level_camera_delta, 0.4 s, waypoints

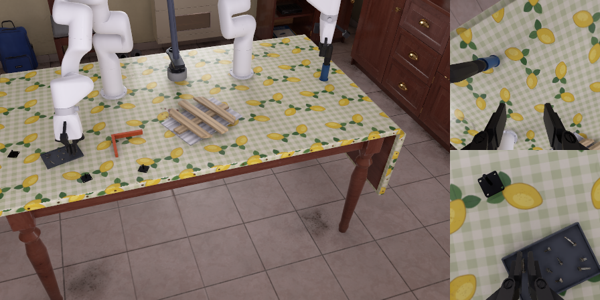R -582 1158 1342, 5 95 -30, -99 0 -15, 8. L 480 969 1867, 0 100 0, -13 0 -99, 56. Camera 1961, 2 65 76, 100 -3 0

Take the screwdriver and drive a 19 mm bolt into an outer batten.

R500500500500500500501 L555486600501485499500
